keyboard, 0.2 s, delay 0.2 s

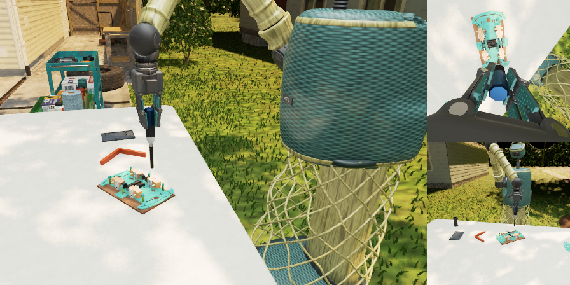R -185 331 926, 0 100 0, 89 -1 45, 26. Base. Camera 599, 1 40 92, 100 -3 0

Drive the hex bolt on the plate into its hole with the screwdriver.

> d1 f23 s18 q3 l1 x26
